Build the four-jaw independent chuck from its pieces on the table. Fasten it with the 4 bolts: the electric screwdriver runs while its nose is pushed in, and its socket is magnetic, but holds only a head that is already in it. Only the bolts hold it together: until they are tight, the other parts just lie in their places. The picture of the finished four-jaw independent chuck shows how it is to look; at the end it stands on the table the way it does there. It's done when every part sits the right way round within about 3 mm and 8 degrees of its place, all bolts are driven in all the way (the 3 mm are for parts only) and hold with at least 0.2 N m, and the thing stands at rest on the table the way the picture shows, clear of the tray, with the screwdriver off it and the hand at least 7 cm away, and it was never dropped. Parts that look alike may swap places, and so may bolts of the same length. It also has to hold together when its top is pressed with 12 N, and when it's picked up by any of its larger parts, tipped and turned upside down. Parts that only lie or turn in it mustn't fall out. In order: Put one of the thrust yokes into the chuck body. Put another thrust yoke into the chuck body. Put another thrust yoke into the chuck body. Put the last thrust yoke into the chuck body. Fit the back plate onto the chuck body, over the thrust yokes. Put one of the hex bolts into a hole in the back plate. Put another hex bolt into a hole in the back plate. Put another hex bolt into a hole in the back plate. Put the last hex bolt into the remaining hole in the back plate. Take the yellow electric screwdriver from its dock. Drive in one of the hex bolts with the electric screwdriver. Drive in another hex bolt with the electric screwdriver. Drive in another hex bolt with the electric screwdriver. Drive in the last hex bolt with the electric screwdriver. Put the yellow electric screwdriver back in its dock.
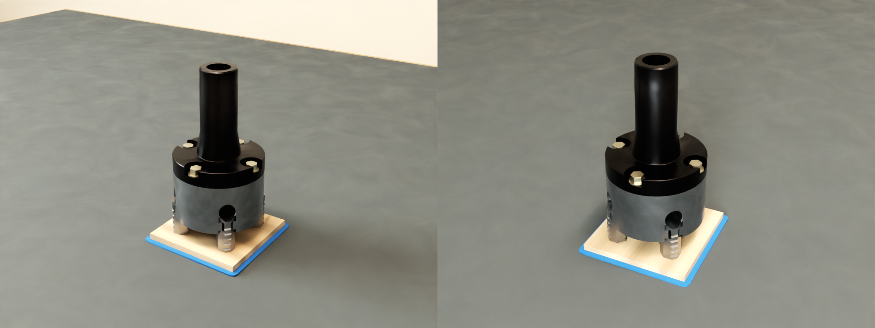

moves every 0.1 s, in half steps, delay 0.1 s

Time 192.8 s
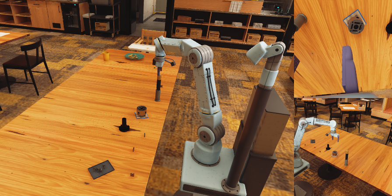C530 R522645578500600500477500403072e566588510

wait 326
B500494500
B500485500
B500474500
B500464500
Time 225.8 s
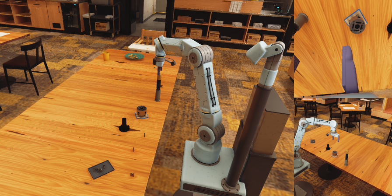C530 R523645581500600500477500403072e567588513

B500455500
B500447500
B500442500
B499439500
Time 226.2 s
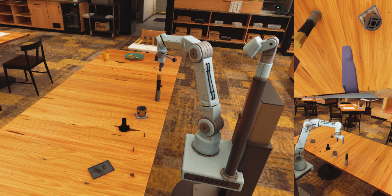C530 R527645599500600500477500403072e571588531

B499436500
B500437500
B500439500
B500443500
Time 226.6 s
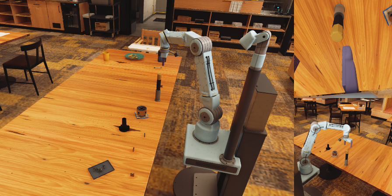C530 R533646626500600500477500403072e578588559

B500447500
B500455500
B500462500
B500472500
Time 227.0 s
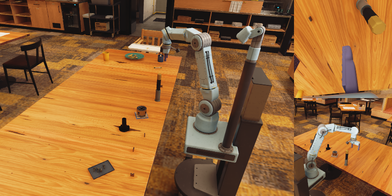C530 R539645649500600500477500403072e583588581

B500482500
B500492500
hold
hold
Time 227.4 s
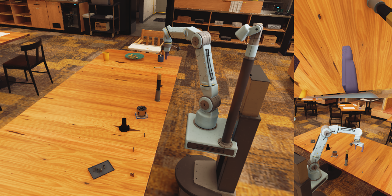C530 R541646658500600500477500403072e585588590

hold
hold
hold
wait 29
R502504501500502500500
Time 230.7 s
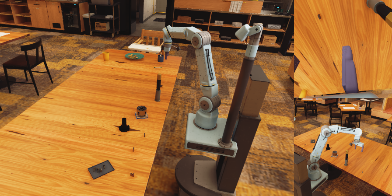C530 R541645658500600500477500403072e585588590

R505510504500506500460
R512522509500512500460
R516536514499518497460
R521550518499526497460
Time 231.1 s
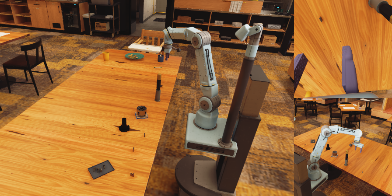C530 R542649659500600500471500404050e585589590

R527560520499530497473
R530568522499532497500
R530570522499534497500
R530570524499536497500
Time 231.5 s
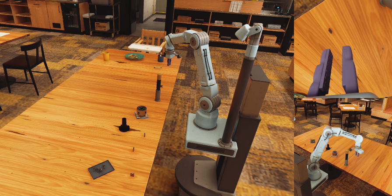C530 R548663664502600498450499414016e583590594

R531570526499536497500
R528568527499534497500
R529568526499534497500
R532570524499534497500
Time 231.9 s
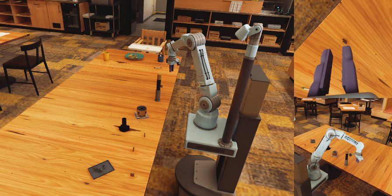C530 R554678669503600496428500430016e580594601

R533570525499536497500
R532566524498536499500
R530564524498534499500
R528558523498530499500
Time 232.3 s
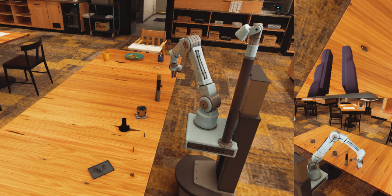C530 R561694675503600493412500453016e576600609

R523550519498526499500
R516536514498520499500
R511524510500512500500
R504512506500506500500
